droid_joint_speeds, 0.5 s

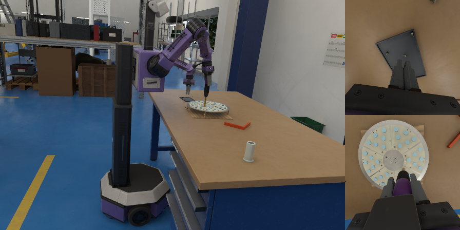R joints 148 18 44 111 -34 -66 82, 467 -79 226, 20 -1 -98, -4 -100 1, 36. L joints 107 66 56 95 -51 -85 -70, 492 356 55, -7 -13 -99, 88 -47 0, 6. Torso joints 687. Base. Camera -311 -1701 523, 30 91 -29, 95 -29 8

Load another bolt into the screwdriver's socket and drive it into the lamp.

[0.00, 0.00, 0.00, 0.00, 0.00, 0.00, 0.00, 1.00, -0.10, -0.14, 0.08, -0.13, 0.09, -0.31, -1.15, 0.91, 0.000, 0.000, 0.000, 0.000]
